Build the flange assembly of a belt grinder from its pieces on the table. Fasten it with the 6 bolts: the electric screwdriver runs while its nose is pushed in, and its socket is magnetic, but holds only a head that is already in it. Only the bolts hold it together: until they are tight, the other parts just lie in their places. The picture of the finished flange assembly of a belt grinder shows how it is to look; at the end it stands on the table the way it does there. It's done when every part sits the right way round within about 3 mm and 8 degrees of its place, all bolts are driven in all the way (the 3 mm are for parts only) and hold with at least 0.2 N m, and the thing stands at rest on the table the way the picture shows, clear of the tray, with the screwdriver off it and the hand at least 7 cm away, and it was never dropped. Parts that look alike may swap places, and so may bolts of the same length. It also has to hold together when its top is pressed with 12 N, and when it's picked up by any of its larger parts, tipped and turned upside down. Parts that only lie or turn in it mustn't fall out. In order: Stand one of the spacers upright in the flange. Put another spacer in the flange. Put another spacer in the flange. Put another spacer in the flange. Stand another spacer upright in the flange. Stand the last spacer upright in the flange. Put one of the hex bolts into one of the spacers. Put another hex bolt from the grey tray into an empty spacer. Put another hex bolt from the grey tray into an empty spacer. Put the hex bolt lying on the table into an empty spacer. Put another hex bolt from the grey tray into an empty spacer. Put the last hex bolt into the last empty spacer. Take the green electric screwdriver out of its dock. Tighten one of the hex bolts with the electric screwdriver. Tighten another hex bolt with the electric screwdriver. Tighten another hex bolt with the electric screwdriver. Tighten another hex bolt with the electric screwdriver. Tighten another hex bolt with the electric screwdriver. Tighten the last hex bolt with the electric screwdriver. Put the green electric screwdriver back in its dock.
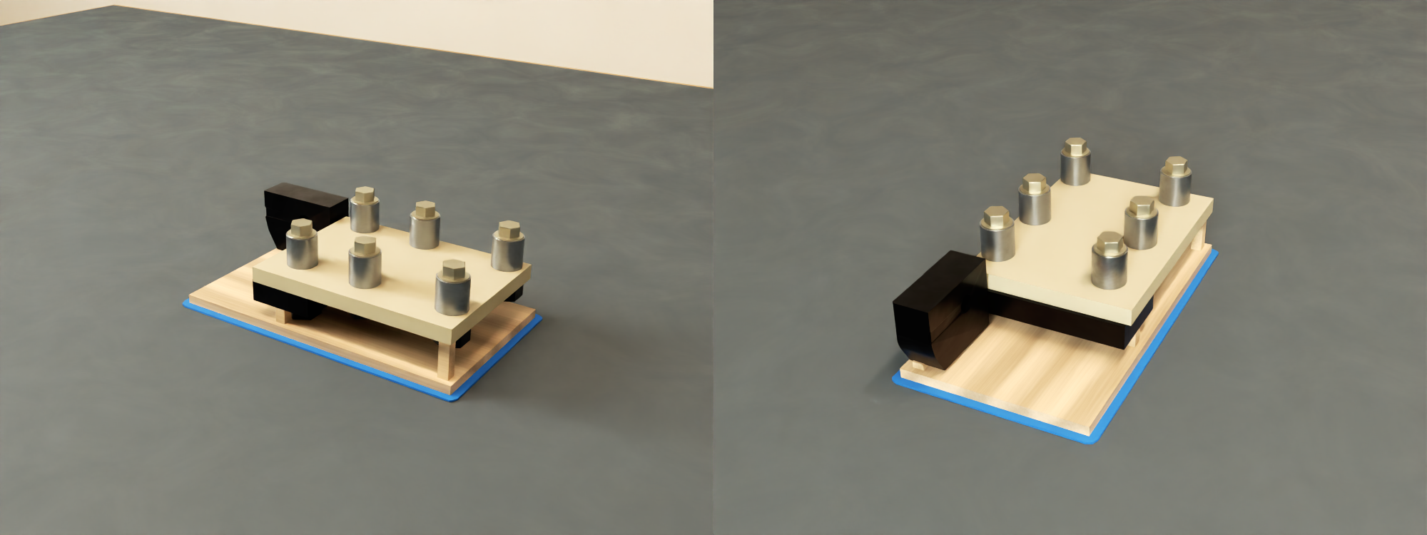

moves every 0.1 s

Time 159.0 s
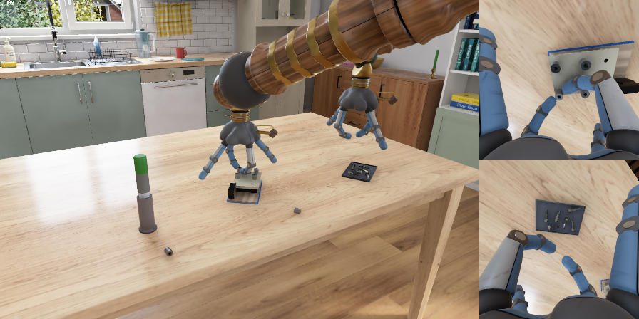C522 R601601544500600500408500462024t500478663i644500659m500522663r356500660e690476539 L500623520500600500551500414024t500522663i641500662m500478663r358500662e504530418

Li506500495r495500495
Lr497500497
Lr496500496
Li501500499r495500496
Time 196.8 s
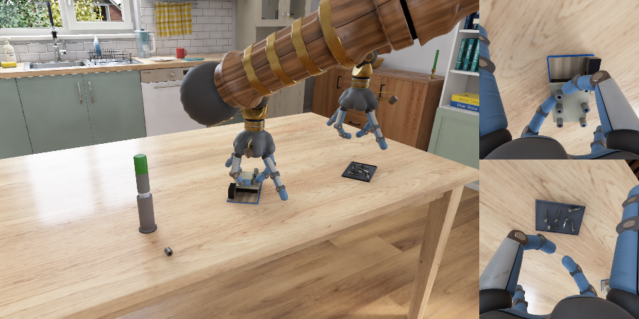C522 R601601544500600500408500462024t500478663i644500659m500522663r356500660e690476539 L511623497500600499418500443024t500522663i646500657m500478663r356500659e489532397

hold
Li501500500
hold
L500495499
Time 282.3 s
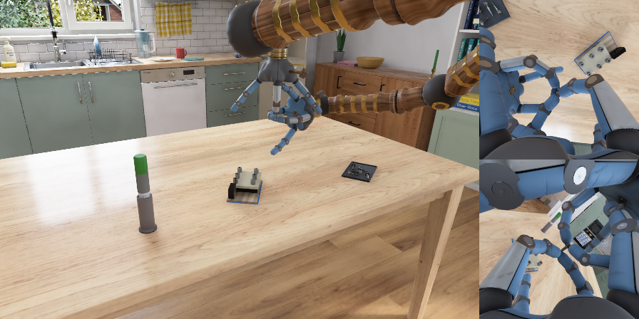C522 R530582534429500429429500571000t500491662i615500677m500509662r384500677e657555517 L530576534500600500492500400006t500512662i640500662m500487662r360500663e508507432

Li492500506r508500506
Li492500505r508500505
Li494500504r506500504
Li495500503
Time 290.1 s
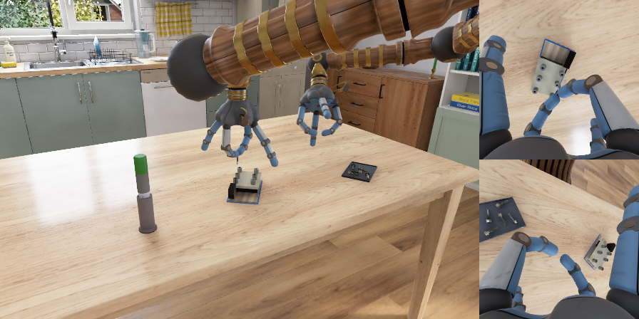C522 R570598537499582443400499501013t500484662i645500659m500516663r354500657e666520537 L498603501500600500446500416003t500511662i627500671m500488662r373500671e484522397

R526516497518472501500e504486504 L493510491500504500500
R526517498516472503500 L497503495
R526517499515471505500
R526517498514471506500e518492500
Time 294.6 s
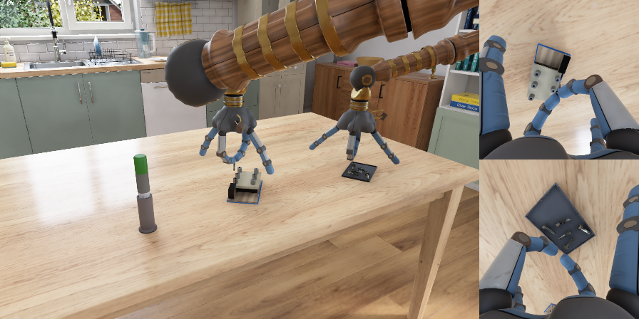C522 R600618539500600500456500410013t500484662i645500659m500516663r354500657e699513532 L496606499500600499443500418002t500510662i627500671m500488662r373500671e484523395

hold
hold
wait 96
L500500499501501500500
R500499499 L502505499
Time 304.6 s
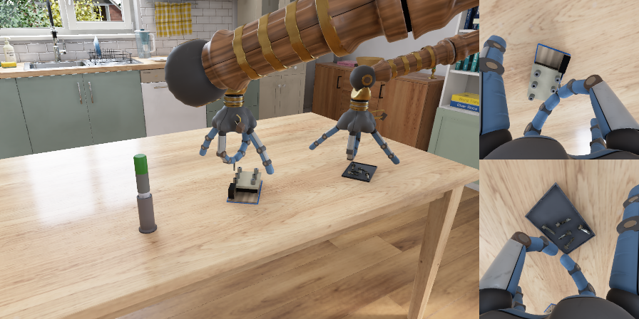C522 R600618539500600500456500410013t500484662i645500659m500516663r354500657e699513532 L496606499500600500443500418002t500510662i627500671m500488662r373500671e484524395

R500500499 L503509499502500499500
L503511499t500498498
R500499499 L501510499502500499500e502504500
L501508499
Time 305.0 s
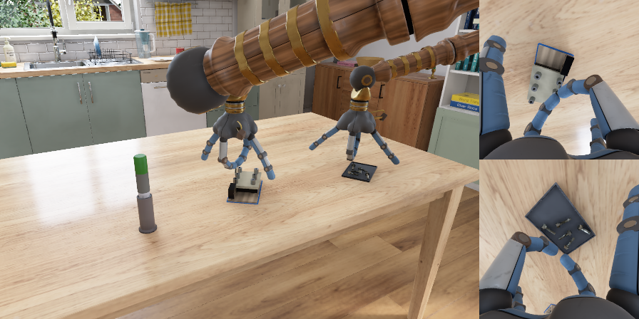C522 R600619539500600500456500410013t500484662i645500659m500516663r354500657e699513532 L497611499502600502443503418002t500510662i627500671m500488662r373500671e484526394

L500506499
L500504499
L499501499
L499500498
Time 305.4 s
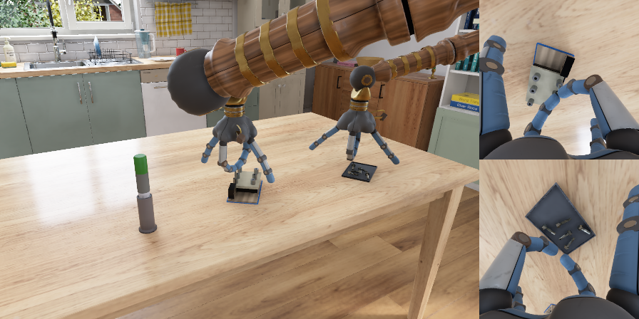C522 R600619539500600500456500410013t500484662i645500659m500516663r354500657e699513532 L497613499502600502443503418002t500510662i627500671m500488662r373500671e485527394

hold
L501499498
L501499498
L501499498
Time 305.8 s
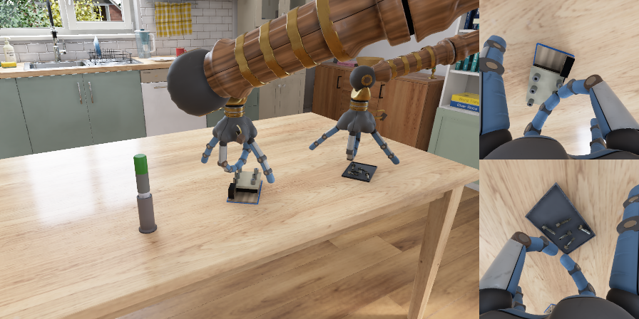C522 R600619539500600500456500410013t500484662i645500659m500516663r354500657e699513532 L497613499502600503443503418002t500510662i627500671m500488662r373500671e485527394

L501500499
hold
R500500500
R497505502 L499499499
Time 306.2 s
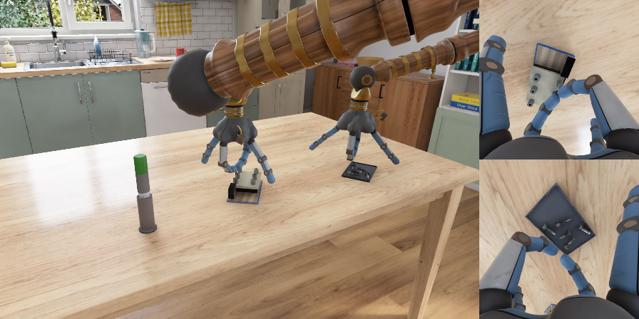C522 R600619539500600500456500410013t500484662i645500659m500516663r354500657e699513532 L497613499502600502443503418002t500510662i627500671m500488662r373500671e485527394

R494510503500499500500
R491515505500498500500 L499500499
R491517506500498500500 L500500498
R494516503
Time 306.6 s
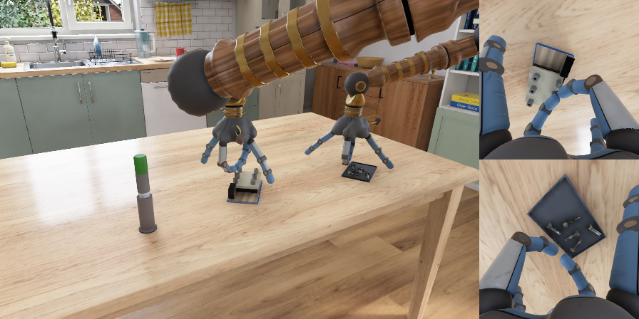C522 R597625542500600499458499409013t500484662i645500659m500516663r354500657e694517533 L497613499502600503443503418002t500510661i627500671m500488662r373500671e485527394

R498513502 L501500498
R500511500 Lt500498499
R501509498 L501500499
R503506496
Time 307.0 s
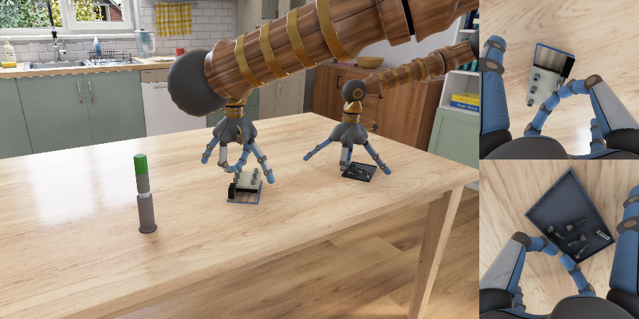C522 R596631542500600499458499409013t500484662i645500659m500516663r354500657e692520532 L497613499502600503443503418002t500510661i627500671m500488662r373500671e485527394

R506503495
R508502494t500500501 L500500499m500503498
R509502494 L499500499i499500501m500503498r501500501
R509502493 Lt500498499i496500502m500504498r504500502
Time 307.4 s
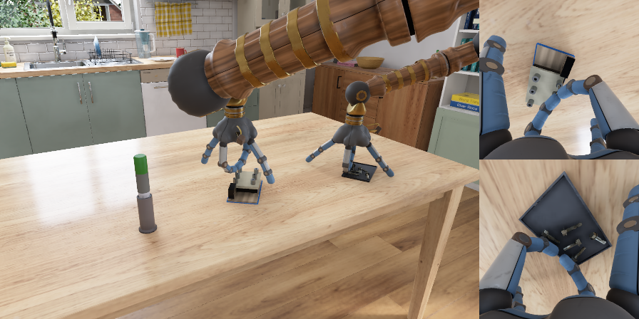C522 R599632541499600500458500409011t500485661i645500659m500515662r354500657e695520531 L497614499502600503443503418000t500509661i627500671m500490661r373500671e485527394

R508502493t500498502 L500500498i494500503r507500503
R507501494 Li494500503r507500503
R507501495t500503501m500497501 Lt500497498i493500503m500504497r506500503
R505501496t500504501m500496501 L501501498i494500503r504500502
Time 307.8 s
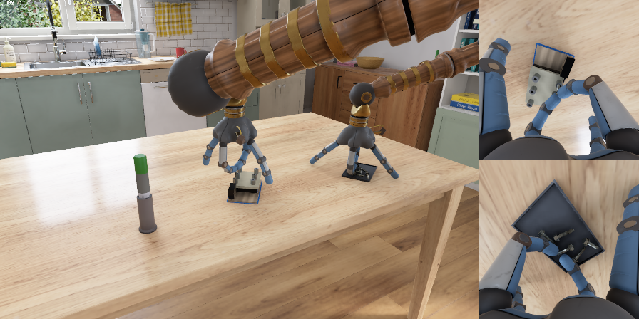C522 R602632538499600500458500409010t500485662i645500659m500515662r354500657e698521530 L497614499502600503443503418000t500509661i621500675m500490661r380500675e485527394

Rt500504501m500496501 L501501499r504500502
Rt500504501m500496501 L500501499
Rt500504501m500496501 Li498500501
Rt500499500m501500500 L500501499
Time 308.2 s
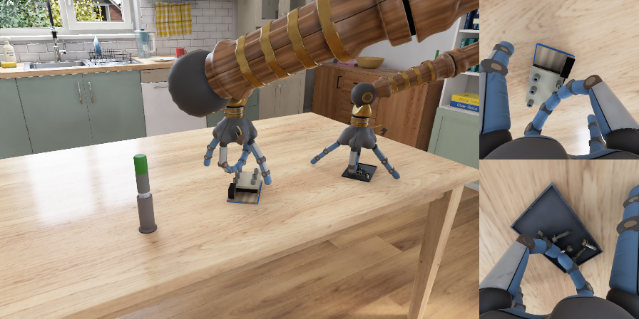C522 R603632538499600500458500409000t500491663i645500659m500510663r354500657e698521530 L497614499502600503443503418000t500509661i616500677m500490661r384500676e485528394

Rt500501498i500500499m500497497r502500502
Ri497500503m500496496r507500506
Rt500503499i495500505m500496498 Lm500505498
Ri495500504r508500506 Lm500505497
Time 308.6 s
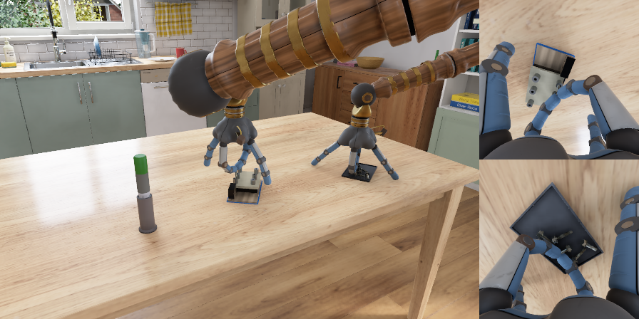C522 R603633538500600500458499409000t500491661i641500662m500508661r359500662e698521530 L497614499502600503443503418000t500509661i616500677m500489661r384500676e485528394

Ri495500504r508500506
Rm500497498r508500506
Rr508500505 L500499498
Rr508500505 L500495499
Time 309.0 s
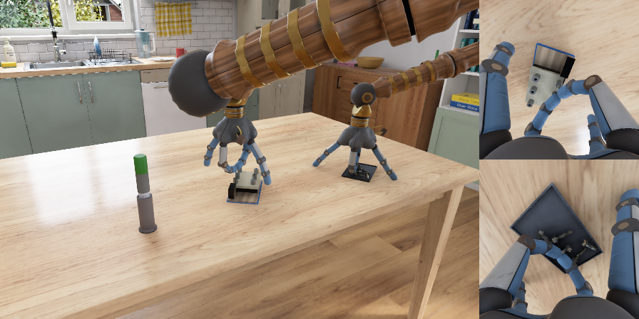C522 R603633538500600500458500409000t500492661i637500665m500508661r364500666e698521530 L497614499502600503443503418000t500509661i616500677m500490661r384500676e485528394

Ri498500501 L499489499499500501500
Rr507500505 L498485499
R500499499 L498484499499500501500
L497485498498500501500
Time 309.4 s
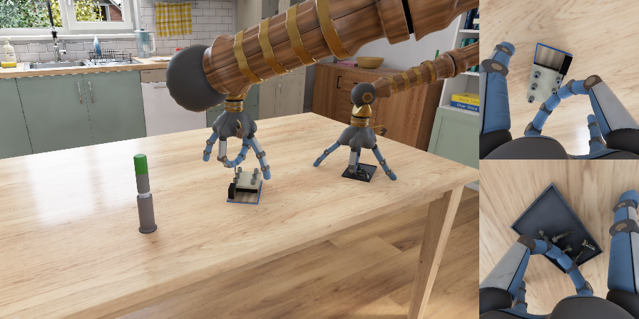C522 R603632538499600500458499409000t500492662i635500667m500508661r366500667e698521530 L496608499501600501443501418000t500509661i616500677m500490661r384500676e484525395

R500499499r507500504 L498490498
R500498499r506500504
R500497499 L500499499
R500495499r505500503
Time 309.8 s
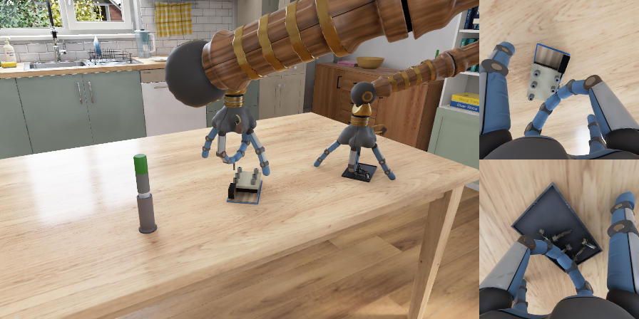C522 R603632538500600500458499409000t500492661i632500669m500508661r369500669e699520530 L496606499500600500443500418000t500509661i616500677m500490661r384500676e484524395

R500492500
R500489500e497492504
R500486499
R500483498 L500499498
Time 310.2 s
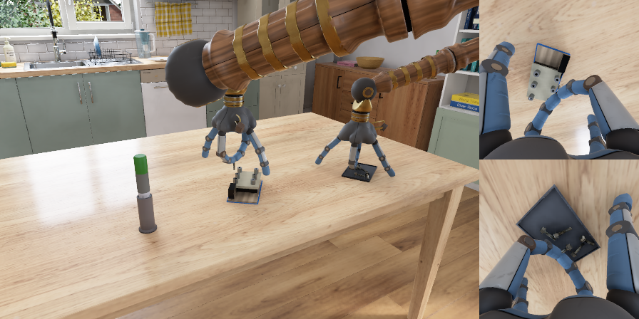C522 R603627538500600500458500409000t500492661i630500670m500508661r373500671e699517531 L496606499500600500443500418000t500509661i616500677m500490661r384500676e484524395

R500483499
R500485499
R500488498
R500492498
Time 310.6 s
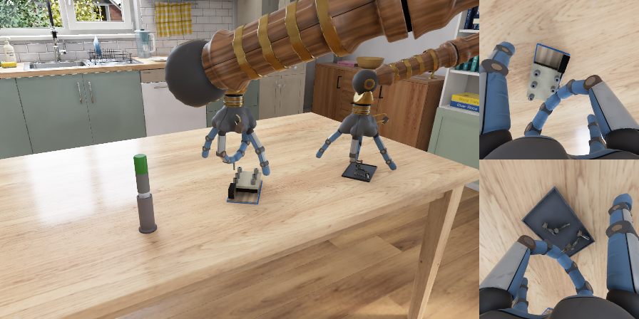C522 R603621538499600500458500409000t500492661i630500671m500508661r373500671e700514532 L496606499500600500443500418000t500509661i616500677m500490661r384500676e484524395

R500495499
Lm500505497
hold
hold
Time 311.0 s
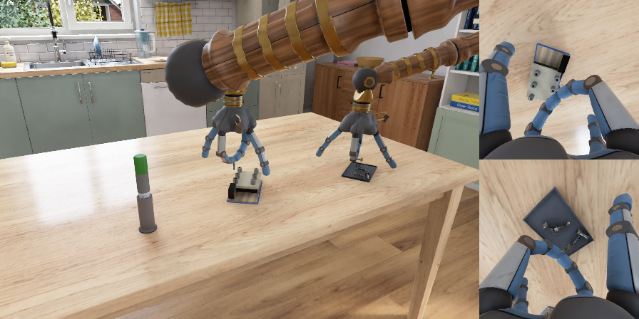C522 R602620538500600500458499409000t500492661i630500671m500508661r373500671e700513532 L496606499500600500443500418000t500509661i616500677m500490661r384500676e484524395

hold
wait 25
Lt500496497
hold
hold
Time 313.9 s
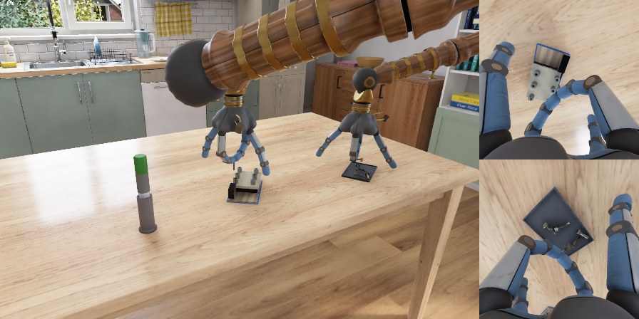C522 R603620538500600500458499409000t500492661i630500671m500508661r373500671e700513532 L496606499500600500443500418000t500509661i616500677m500490661r384500676e484524395

Lm501505497
hold
hold
Lm500505497
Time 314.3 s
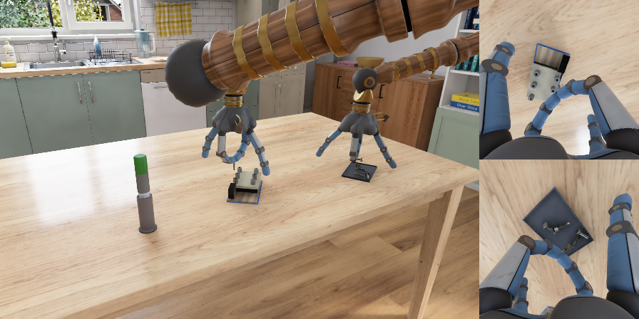C522 R603620538500600500458499409000t500492661i630500671m500508661r373500671e700513532 L496606499500600500443500418000t500509661i616500677m500490662r384500676e484524395

hold
hold
hold
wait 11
Lt500497498
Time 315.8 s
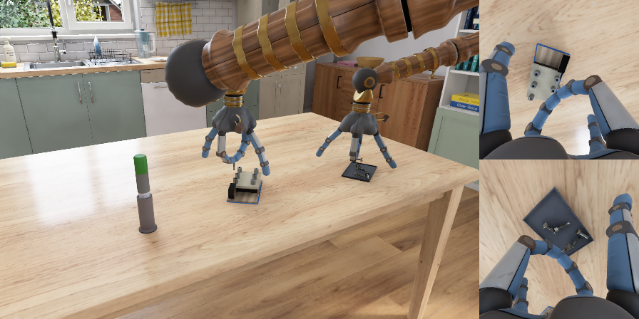C522 R603620538500600500458499409000t500492661i630500671m500508661r373500671e700513532 L496606499500600500443500418000t500509661i616500677m500490662r384500676e484524395

hold
hold
hold
Lt500496497
hold
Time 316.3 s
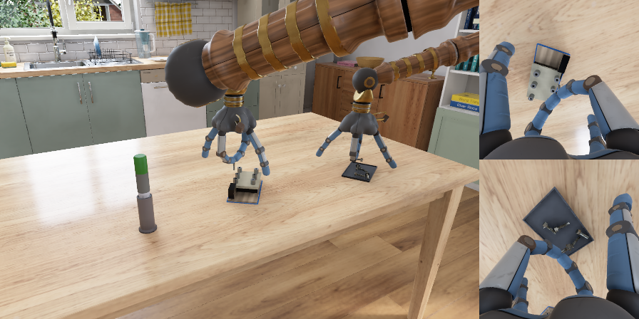C522 R603620538500600500458499409000t500492661i630500671m500508661r373500671e700513532 L496606499500600500443500418000t500509662i616500677m500490662r384500676e484524395

hold
hold
Lm500506496
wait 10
Lm499506496
hold
hold
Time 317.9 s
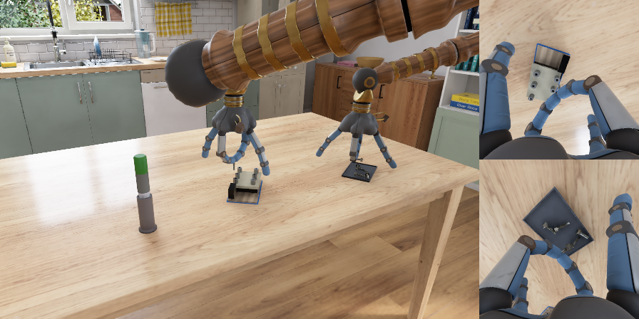C522 R603620538500600500458499409000t500492661i630500671m500508661r373500671e700513532 L496606499500600500443500418000t500509662i616500677m500490662r384500676e484524395

hold
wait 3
Lt500496498m500506496
hold
hold
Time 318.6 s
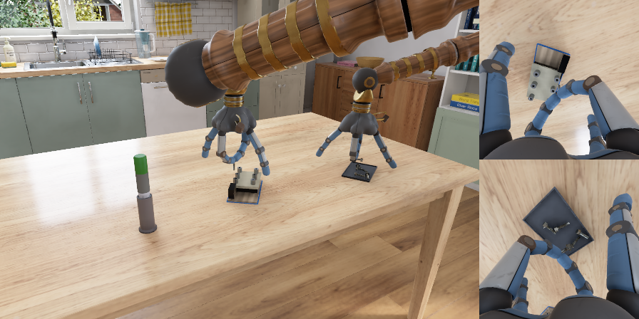C522 R602620538500600500458499409000t500492661i630500671m500508661r373500671e700513532 L496606499500600500443500418000t500509662i616500677m500490662r384500676e484524395

hold
Lt500497497
hold
Lt500496497m500507495
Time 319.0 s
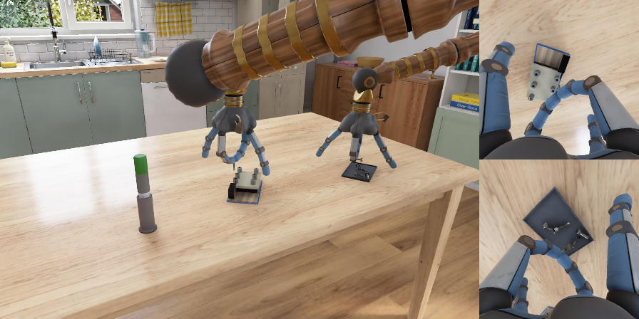C522 R603620538500600500458499409000t500492661i630500671m500508661r373500671e700513532 L496606499500600500443500418000t500509662i616500677m500490662r384500676e484524395

hold
hold
hold
L501500499
L502504499
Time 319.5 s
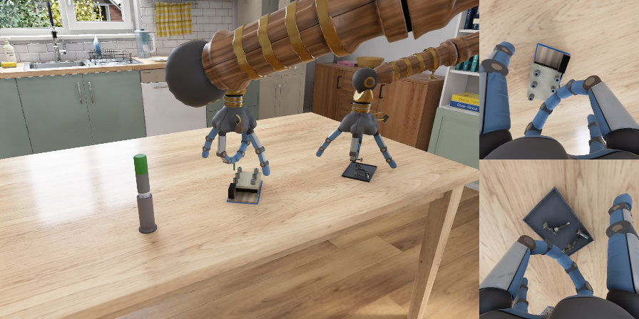C522 R602620538500600500458499409000t500492661i630500671m500508661r373500671e700513532 L496606499500600500443500418000t500509662i616500677m500490662r384500676e484524395

L503509499501500500500e503502503
L503511499
L502510499
L502509499
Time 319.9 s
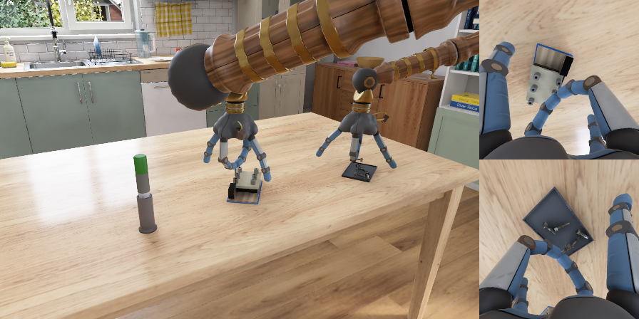C522 R602620538500600500458499409000t500492661i630500671m500508661r373500671e700513532 L497611499500600500443500418000t500509662i616500677m500490662r384500676e485525396

L501506499
L500503499
L499501499
L500500499
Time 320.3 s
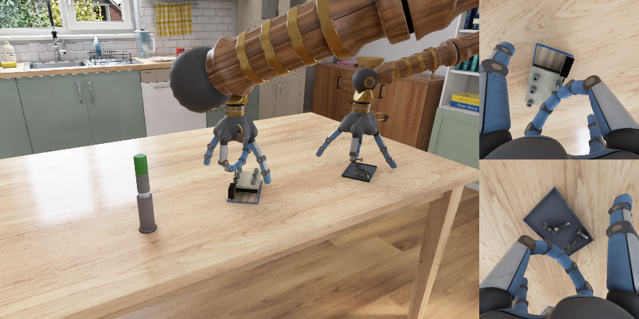C522 R603620538500600500458499409000t500492661i630500671m500508661r373500671e700513532 L497613499500600500443500418000t500509662i616500677m500490662r384500676e485526396

L501500498
hold
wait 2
L501499499
hold
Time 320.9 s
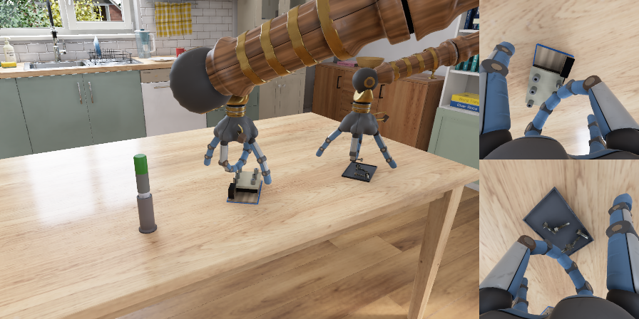C522 R602620538500600500458499409000t500492661i630500671m500508661r373500671e700513532 L497613499500600500443500418000t500509662i616500677m500490662r384500676e485526396

L500500499
L499500499
hold
hold
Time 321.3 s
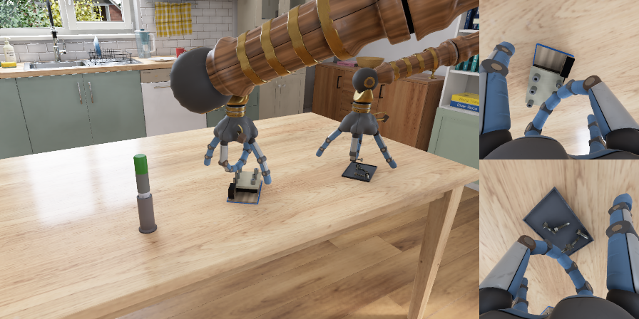C522 R603620538500600500458499409000t500492661i630500671m500508661r373500671e700513532 L497613499500600500443500418000t500509662i616500677m500490662r384500676e486527396

L500500498
hold
hold
L501500498
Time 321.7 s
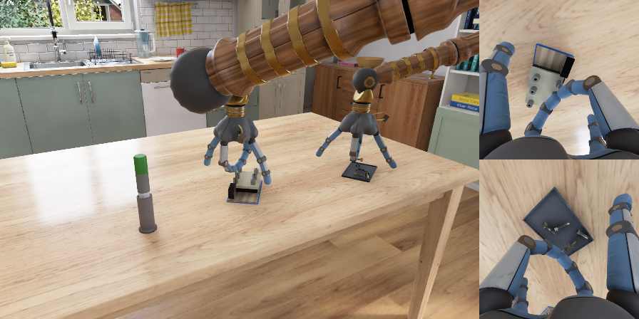C522 R603620538500600500458499409000t500492661i630500671m500508661r373500671e700513532 L497613499500600501443501418000t500509662i616500677m500490662r384500676e486527396

L501501499
hold
hold
hold
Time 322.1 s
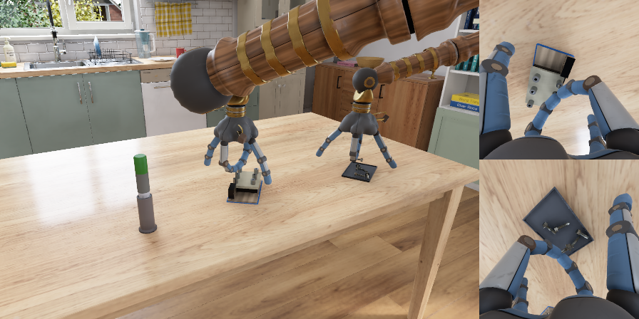C522 R603620538500600500458499409000t500492661i630500671m500508661r373500671e700513532 L497613499500600501443500418000t500509662i616500677m500490662r384500676e486527396

L499501499
L499501498
hold
L501501498
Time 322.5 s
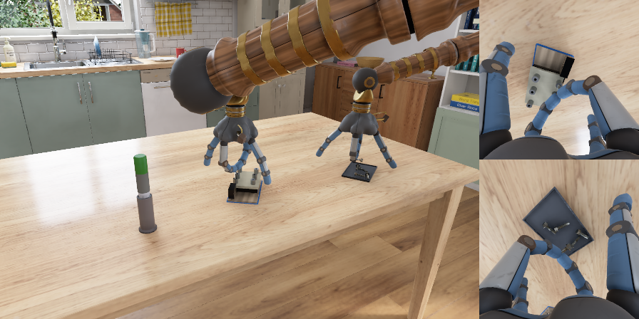C522 R603620538500600500458499409000t500492662i630500671m500508661r373500671e700513532 L497613499500600501443500418000t500509661i616500677m500490661r384500676e486527396

Rt500502499
Ri505500497m500495497r501500501 L501502499t500498499i502500499m500504498r499500500
Rt500504497i503500498r504500502 Li506500497r495500498
Ri501500499r507500504 Li508500496r493500497
